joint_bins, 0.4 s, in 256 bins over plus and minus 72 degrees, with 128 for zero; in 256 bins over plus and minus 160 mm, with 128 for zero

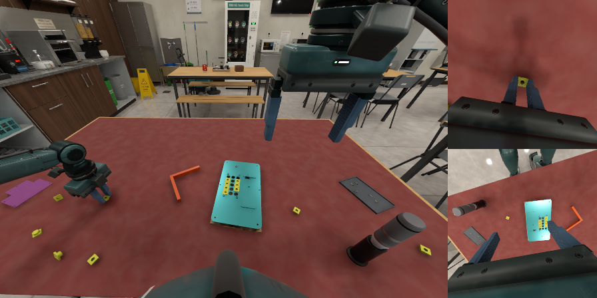R joints 112 35 -67 110 -58 115 -93, 332 -125 364, 1 0 -100, 3 100 0, 100. L joints 86 74 -103 93 88 -73 100, 431 447 22, 0 0 -100, 99 -15 0, 19. Torso joints 315. Base. Camera 116 2 495, 79 2 -61, 2 -100 0

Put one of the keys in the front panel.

137 146 107 134 127 117 131 98 137 128 123 132 130 124 131 27 129 128 128 128
